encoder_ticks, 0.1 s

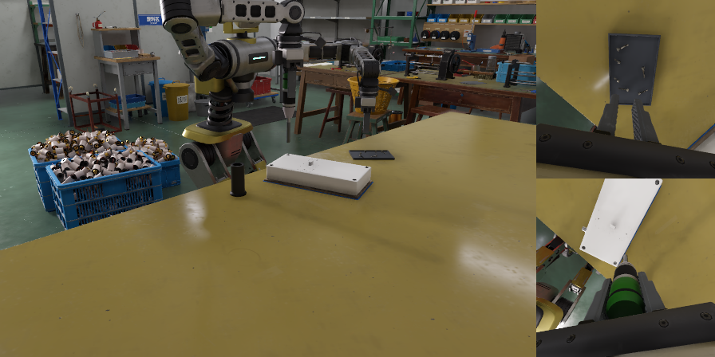R joints 142 52 -123 115 -59 88 8, 366 -224 282, 0 1 -100, 71 -70 0, 37. L joints 91 44 -98 102 -91 82 79, 450 187 98, 1 0 -100, 37 -93 0, 21. Torso joints 351. Base. Camera 976 -1280 490, -51 78 -36, 84 54 0
3660,2641,651,3357,1379,3047,2140,37,3085,2552,928,3205,1009,2982,2950,21,351,0,0,2048

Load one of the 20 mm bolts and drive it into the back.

3662,2641,652,3355,1381,3049,2140,27,3052,2491,927,3110,995,2956,3095,13,350,0,0,2048
